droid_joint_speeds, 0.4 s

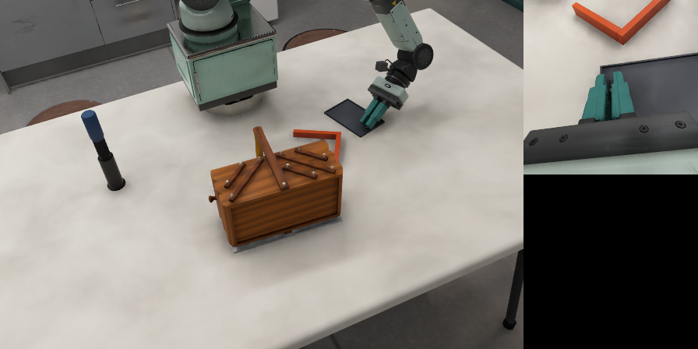R joints -62 79 0 70 -37 78 -22, 325 291 23, 26 -78 -57, -95 -31 -1, 10. Camera 1240 -337 920, -67 22 -70, 39 92 -8

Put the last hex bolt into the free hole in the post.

[0.00, 0.00, 0.00, 0.00, 0.00, 0.00, 0.00, 1.00]
